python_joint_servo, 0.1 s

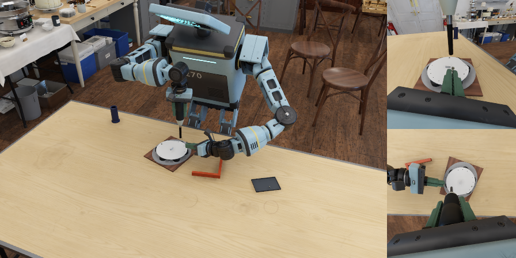R joints 113 13 -79 103 -89 101 -105, 419 4 249, 0 0 -100, 26 -97 0, 38. L joints 72 42 -77 93 -42 50 -109, 426 48 80, -20 -94 -29, -93 27 -25, 2. Torso joints 428. Base. Camera 1605 540 1090, -76 -30 -58, -37 93 0
right.servo_j([1.974, 0.223, -1.384, 1.793, -1.551, 1.758, -1.832])
right.gripper.move(0.038)
left.servo_j([1.264, 0.736, -1.336, 1.616, -0.729, 0.869, -1.905])
left.gripper.move(0.002)
torso.move(0.428)
base.move(0.000, 0.000, 0.000)

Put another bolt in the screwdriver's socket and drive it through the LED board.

right.servo_j([1.975, 0.222, -1.383, 1.792, -1.549, 1.759, -1.832])
right.gripper.move(0.020)
left.servo_j([1.228, 0.698, -1.315, 1.602, -0.699, 0.857, -1.917])
left.gripper.move(0.000)
